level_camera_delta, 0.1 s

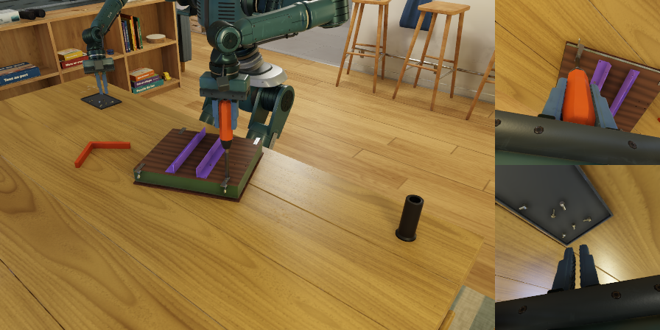R -556 601 1519, 14 91 -38, 93 0 36, 8. L -52 447 922, 0 100 0, -98 0 22, 30. Base. Camera 661, 0 52 85, 100 0 0

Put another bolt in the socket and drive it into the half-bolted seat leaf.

R500500500500500500501 L500502500500500500471 B500500500
